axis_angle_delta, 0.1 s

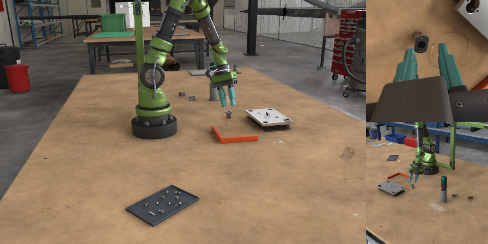R 312 100 823, 13 -26 -96, 74 -61 27, 31. Camera -70 -1216 1199, 14 94 -32, 99 -15 -2

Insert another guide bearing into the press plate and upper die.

position: 0.1 0.0 -0.2; rotation: 0.67 0.15 -0.73 11.3
